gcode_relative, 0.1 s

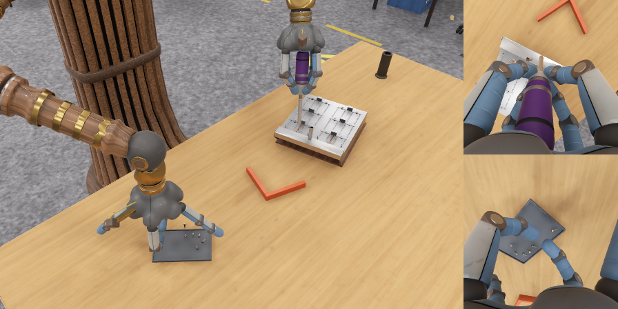R 710 -374 809, 0 0 -100, -71 70 0, 13, tips 0 -16 163, 146 0 157, 0 16 163, -144 0 160. L 691 157 995, 30 -21 -93, -11 -98 18, 19, tips 0 20 177, 21 0 177, 0 -18 177, -17 1 177. Base. Camera 1260 -660 1630, -53 51 -68, 69 72 0

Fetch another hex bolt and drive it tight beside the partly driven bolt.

T1 G91 G1 X0.8 Y-6.9 Z1.7 A0.1 B0.0 C7.7 S12.3
T2 G91 G1 X-3.9 Y-18.5 Z-4.9 A-1.3 B-1.5 C0.3 S4.6
